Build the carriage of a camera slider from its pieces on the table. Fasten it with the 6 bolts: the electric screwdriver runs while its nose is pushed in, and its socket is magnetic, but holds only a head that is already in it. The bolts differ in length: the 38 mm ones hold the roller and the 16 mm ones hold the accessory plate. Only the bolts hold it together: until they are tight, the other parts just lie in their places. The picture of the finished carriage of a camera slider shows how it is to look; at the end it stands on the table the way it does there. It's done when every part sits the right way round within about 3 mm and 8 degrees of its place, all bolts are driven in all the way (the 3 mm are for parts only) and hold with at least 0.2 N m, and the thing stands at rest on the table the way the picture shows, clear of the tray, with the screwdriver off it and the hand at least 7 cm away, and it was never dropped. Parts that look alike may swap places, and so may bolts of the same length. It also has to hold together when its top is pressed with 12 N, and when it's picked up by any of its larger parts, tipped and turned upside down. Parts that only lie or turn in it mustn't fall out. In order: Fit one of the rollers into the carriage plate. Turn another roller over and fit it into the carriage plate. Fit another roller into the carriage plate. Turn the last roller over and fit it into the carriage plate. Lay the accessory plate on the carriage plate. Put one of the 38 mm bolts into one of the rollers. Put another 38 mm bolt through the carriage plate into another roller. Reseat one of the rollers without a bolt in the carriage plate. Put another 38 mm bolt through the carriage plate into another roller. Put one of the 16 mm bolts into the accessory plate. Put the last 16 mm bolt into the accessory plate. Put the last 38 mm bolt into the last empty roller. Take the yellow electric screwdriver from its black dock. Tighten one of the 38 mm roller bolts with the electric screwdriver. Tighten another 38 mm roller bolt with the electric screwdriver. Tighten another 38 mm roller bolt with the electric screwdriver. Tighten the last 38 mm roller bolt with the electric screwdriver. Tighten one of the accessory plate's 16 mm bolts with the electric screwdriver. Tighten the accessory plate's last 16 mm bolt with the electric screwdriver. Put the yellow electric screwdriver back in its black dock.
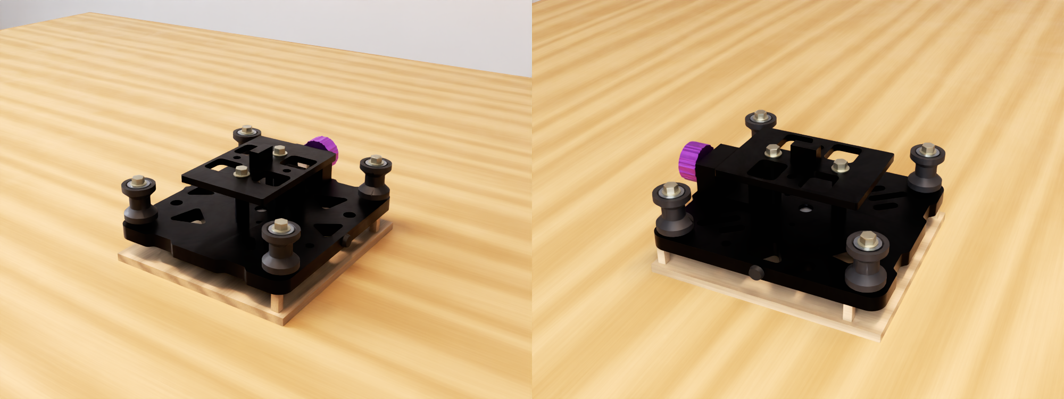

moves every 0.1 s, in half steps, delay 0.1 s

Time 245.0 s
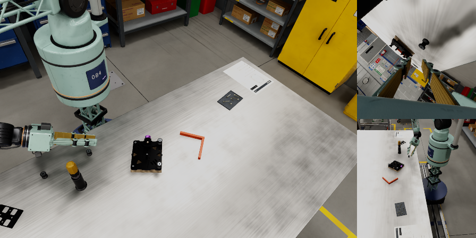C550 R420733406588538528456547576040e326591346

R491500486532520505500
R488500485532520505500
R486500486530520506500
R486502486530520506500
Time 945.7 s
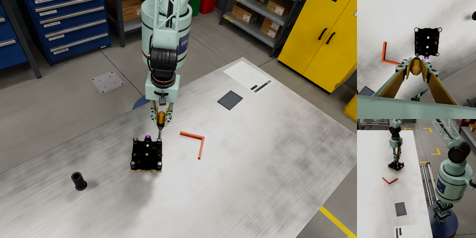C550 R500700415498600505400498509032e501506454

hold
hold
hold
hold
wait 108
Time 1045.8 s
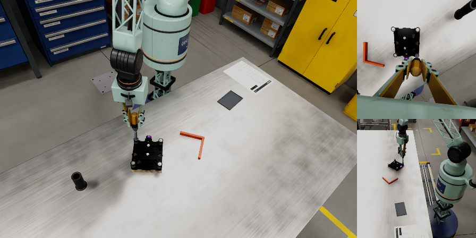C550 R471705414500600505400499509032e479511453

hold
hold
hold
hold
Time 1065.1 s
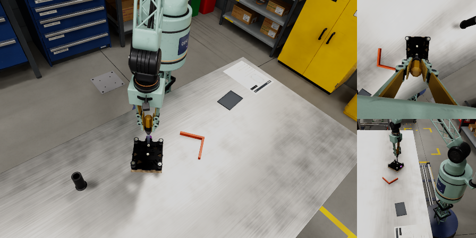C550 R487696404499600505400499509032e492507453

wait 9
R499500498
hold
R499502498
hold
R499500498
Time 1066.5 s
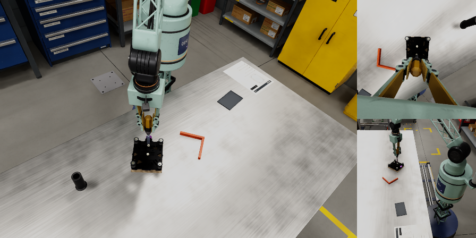C550 R487697403499600505400499509032e492507453

R499500498
hold
hold
hold
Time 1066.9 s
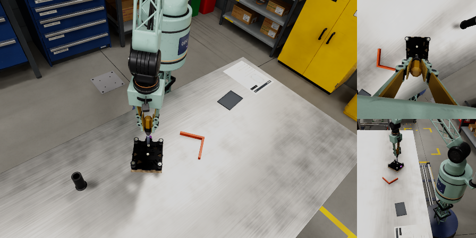C550 R486697403499600505400499509032e492508453

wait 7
R500502500
R500506500
R500510500
R500508500
R500508500
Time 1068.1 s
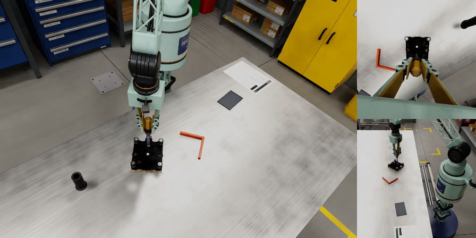C550 R486699403499600505400499509032e492509452

R500506500
R500508500
R500508500
hold
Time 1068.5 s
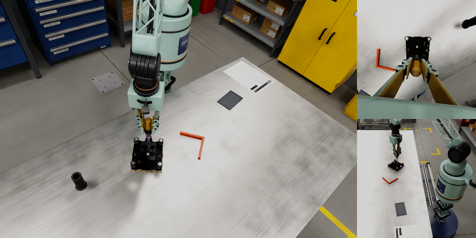C550 R487700403500600505400499509032e491510451

hold
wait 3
R498506501
hold
hold
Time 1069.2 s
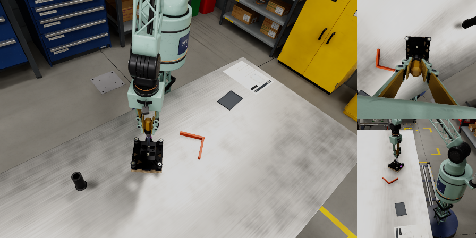C550 R487701403500600505400499509032e491510451

R500504500
hold
R500506500
hold
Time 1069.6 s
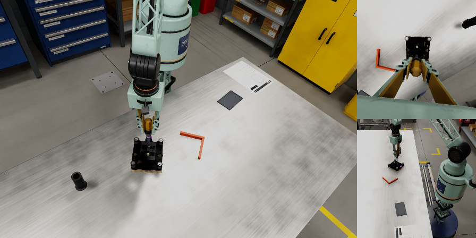C550 R487701403500600505400499509032e491510451

hold
hold
R498506501
hold
R500508500
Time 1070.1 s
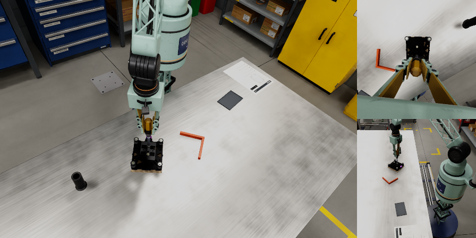C550 R487701403500600505400499509032e491510451

hold
R500506500
hold
R498506501
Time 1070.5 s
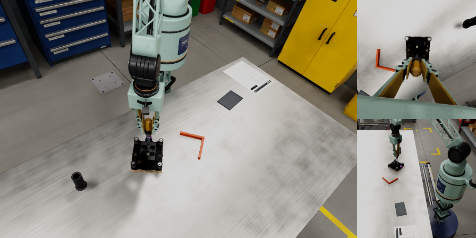C550 R487701403500600505400499509032e491511451

hold
hold
hold
R500508500
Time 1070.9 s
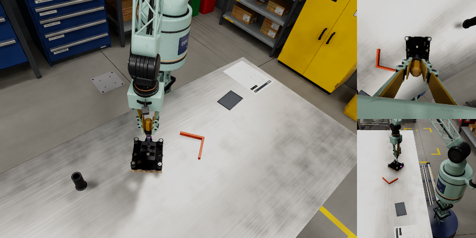C550 R487701403500600505400500509032e491510451

hold
R500506500
hold
R497506499
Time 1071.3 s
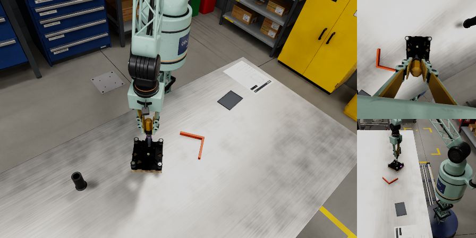C550 R487701403500600506400500509032e491511450

hold
hold
R496506501
hold
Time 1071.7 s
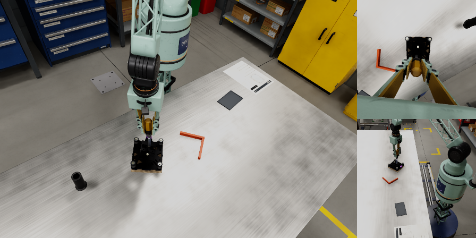C550 R487701403501600505400500509032e491511450

hold
R498506501
hold
hold
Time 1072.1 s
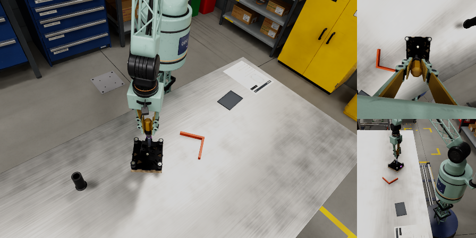C550 R487701403501600505400500509032e491511450

R499508503
hold
hold
R498506501
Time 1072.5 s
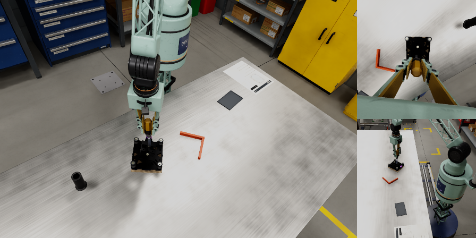C550 R487702403500600505400500509032e491511450

hold
hold
R498508501
hold
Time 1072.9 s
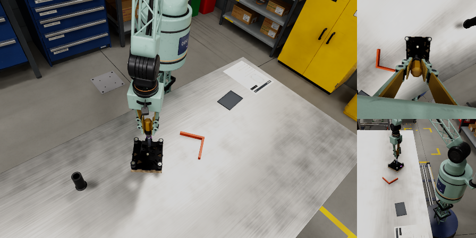C550 R487702403501600505400500509032e491511450

hold
hold
hold
hold
